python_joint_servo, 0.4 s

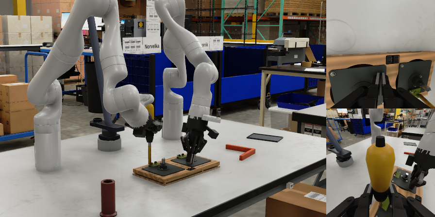R joints 4 44 9 109 -53 82 -20, 361 -109 925, -44 76 -48, 87 50 0, 30. L joints 51 42 31 108 -56 41 18, 439 26 812, 0 -26 -97, 0 -97 26, 4. Camera 1469 -1156 1275, -69 70 -18, 71 71 1
right.servo_j([0.067, 0.762, 0.151, 1.904, -0.918, 1.433, -0.350])
right.gripper.move(0.030)
left.servo_j([0.890, 0.731, 0.533, 1.891, -0.981, 0.712, 0.309])
left.gripper.move(0.004)

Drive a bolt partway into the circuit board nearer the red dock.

right.servo_j([0.063, 0.781, 0.151, 1.906, -0.919, 1.421, -0.333])
right.gripper.move(0.000)
left.servo_j([0.887, 0.741, 0.525, 1.896, -0.991, 0.702, 0.319])
left.gripper.move(0.007)
